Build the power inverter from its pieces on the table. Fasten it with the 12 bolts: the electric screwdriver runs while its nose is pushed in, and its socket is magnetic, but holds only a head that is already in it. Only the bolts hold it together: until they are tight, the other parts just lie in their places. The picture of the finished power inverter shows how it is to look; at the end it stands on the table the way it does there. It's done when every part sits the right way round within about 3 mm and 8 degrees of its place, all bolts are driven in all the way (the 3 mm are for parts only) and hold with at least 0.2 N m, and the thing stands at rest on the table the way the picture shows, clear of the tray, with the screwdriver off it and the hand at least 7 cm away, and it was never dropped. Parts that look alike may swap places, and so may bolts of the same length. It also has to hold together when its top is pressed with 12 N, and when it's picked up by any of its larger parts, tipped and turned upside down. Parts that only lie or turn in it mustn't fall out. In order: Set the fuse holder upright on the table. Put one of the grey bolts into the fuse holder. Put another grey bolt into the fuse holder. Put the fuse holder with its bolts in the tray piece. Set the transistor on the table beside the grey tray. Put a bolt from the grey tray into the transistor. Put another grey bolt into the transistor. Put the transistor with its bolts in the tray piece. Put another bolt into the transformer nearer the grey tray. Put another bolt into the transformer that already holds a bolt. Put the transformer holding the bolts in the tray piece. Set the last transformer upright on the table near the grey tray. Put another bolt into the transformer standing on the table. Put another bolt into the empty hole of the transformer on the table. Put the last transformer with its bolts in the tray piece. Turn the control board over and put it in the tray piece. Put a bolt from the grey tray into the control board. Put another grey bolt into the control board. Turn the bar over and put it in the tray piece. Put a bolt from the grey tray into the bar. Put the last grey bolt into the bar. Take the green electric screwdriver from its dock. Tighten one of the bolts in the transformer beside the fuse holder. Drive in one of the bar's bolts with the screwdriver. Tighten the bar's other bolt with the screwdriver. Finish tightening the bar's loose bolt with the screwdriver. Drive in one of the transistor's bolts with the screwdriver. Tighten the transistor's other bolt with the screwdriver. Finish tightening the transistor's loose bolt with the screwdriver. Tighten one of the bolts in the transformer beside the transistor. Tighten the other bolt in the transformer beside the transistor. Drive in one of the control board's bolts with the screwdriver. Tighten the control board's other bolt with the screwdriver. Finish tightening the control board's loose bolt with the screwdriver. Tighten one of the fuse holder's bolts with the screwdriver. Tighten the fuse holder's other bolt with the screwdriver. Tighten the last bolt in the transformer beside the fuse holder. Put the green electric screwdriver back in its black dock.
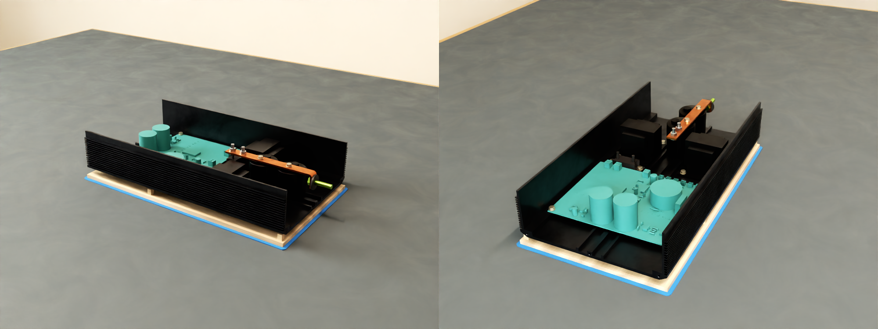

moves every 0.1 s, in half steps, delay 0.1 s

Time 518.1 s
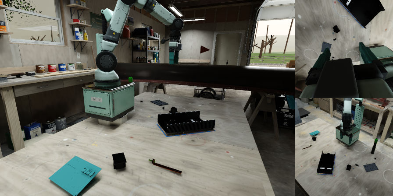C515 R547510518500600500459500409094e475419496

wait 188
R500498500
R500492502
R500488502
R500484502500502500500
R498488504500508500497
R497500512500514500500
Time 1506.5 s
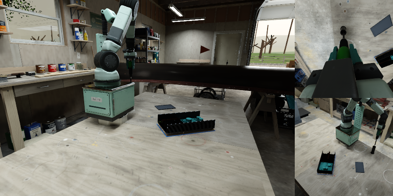C515 R468525590500600500597500478036e475425520

R498518498
R498528500
R496540500
R496550500
R498558500
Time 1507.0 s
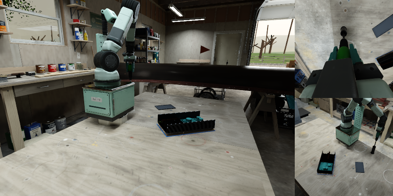C515 R467535590500600500597500478036e477428525

R498560500
R498556498
R498546498
R500532500
R500520500
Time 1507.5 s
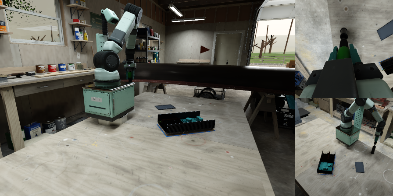C515 R467549590500600500597500478036e480434532

hold
R500500500
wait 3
R500500500
R500504500
R500508500
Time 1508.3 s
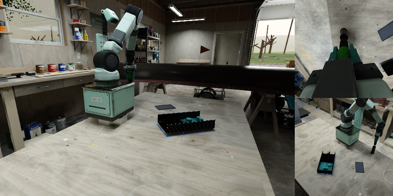C515 R467550590500600500597500478036e481434533

R500508500
R500508500
R500508500
R500506500
R500506500
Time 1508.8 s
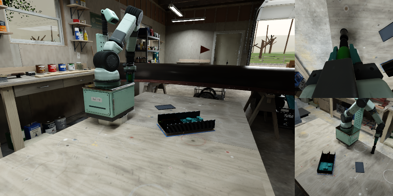C515 R467553590500600500597500478036e481436535

R500506500
R500508500
R500508500
R500506500
R500506500
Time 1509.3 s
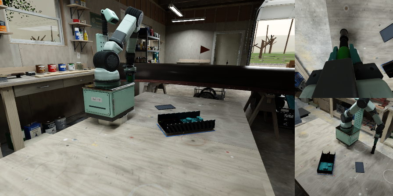C515 R467555590500600500597500478036e481437536

R500508500
R500508500
R500506500
R500504500
hold
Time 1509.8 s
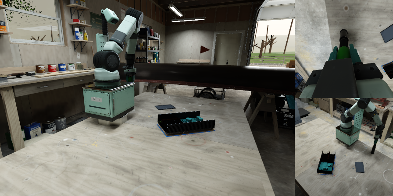C515 R467558590501600500597499478036e481438538

R500498500
hold
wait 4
R500500500500500500522
hold
hold
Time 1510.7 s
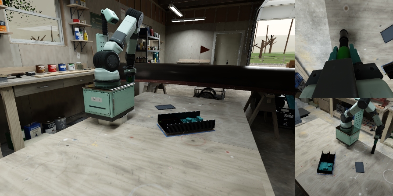C515 R467558590500600500597500478042e481438538

hold
hold
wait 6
R500498500
R500490500
R500478500
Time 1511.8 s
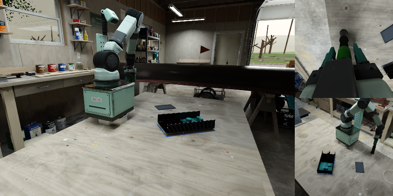C515 R467557590500600500598500478058e481437537

R500462500
R500446498
R500430500
R500424502
R500426502
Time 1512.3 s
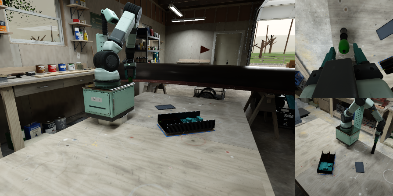C515 R467543590500600501597500478058e479432530

R500434502
R500454502
R500474502
R500488500
hold
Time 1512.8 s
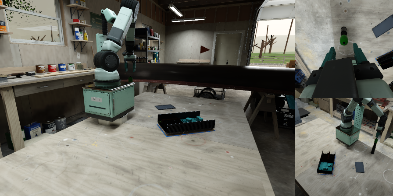C515 R467530590500600500597500478058e476427523

hold
hold
hold
hold
hold
